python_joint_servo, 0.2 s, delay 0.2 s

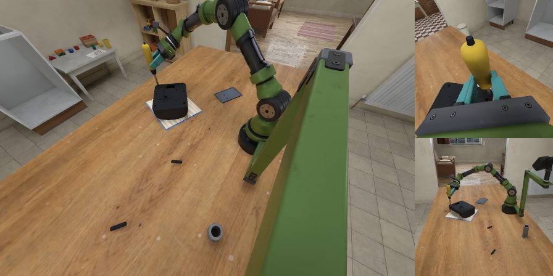R joints 16 42 -8 74 46 81 50, 591 -33 202, 48 69 -54, 82 -57 0, 33. Camera 16 436 537, 29 -51 -81, -87 -49 0
arm.servo_j([0.273, 0.736, -0.145, 1.285, 0.803, 1.413, 0.869])
arm.gripper.move(0.033)

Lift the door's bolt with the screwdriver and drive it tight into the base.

arm.servo_j([0.275, 0.729, -0.141, 1.303, 0.810, 1.407, 0.858])
arm.gripper.move(0.001)
